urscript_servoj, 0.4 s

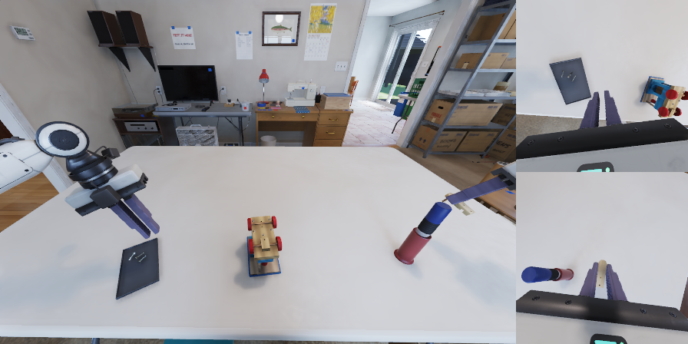R joints 117 79 -108 74 -77 75 -22, 522 -556 178, 42 13 -90, 28 -96 -1, 19. L joints 75 62 -62 100 99 -96 -116, 452 278 131, -1 -29 -96, 42 -87 26, 12. Torso joints 268. Base. Camera 159 0 498, 84 0 -54, 0 -100 0
servoj([2.0426, 1.3852, -1.8917, 1.3001, -1.3489, 1.3099, -0.3897]) # right
rq_move(218) # right
servoj([1.3054, 1.0786, -1.0791, 1.7535, 1.7270, -1.6752, -2.0295]) # left
rq_move(230) # left
set_torso([0.268])
set_base([0.000, 0.000, 0.0000])

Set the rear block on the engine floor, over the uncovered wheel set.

servoj([2.2249, 1.2831, -1.9047, 1.3537, -1.3609, 1.4956, -0.1844]) # right
rq_move(254) # right
servoj([1.2468, 1.1059, -1.1623, 1.7404, 1.4945, -1.6826, -2.4091]) # left
set_torso([0.267])
set_base([0.000, 0.000, 0.0001])
